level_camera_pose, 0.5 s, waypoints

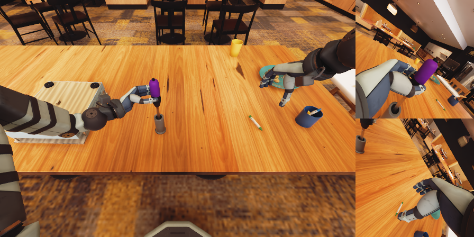R 270 295 340, 1 100 0, -27 1 96, 70, tips 13 -2 104, 18 80 105, 3 80 105, -11 81 102. L -77 357 402, 100 5 3, 3 2 -100, 26, tips 13 -20 104, 17 -58 105, 3 -59 105, -11 -59 102. Base. Head 0 50. Camera 556, 0 77 64, 100 0 0
R568574335501600500473501596070t500500500i500500500m500500500r500500500 L481589350600505503503502400026t500500500i500500500m500500500r500500500 B500500500 E500500

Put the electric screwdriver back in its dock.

Rt500501500m500500501r500499500 L481603350600505503503502400012t502481495i500510497m501507497r500502500
